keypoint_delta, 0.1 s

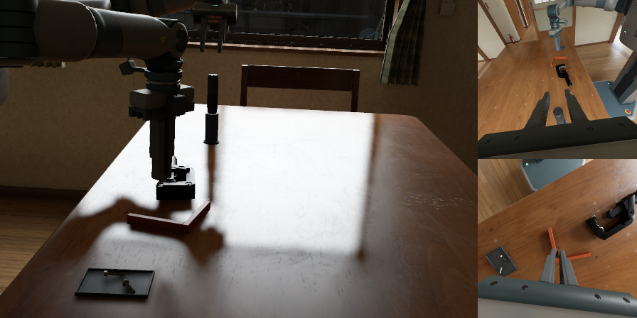R -135 376 1034, -2 100 0, 61 1 79, 11. L -71 204 1624, -3 59 -80, -100 0 4, 38. Base. Camera 490, 1 31 95, 100 -4 0

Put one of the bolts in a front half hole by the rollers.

R499508572538496482527496464 L500500500500501500500501500 B500500500
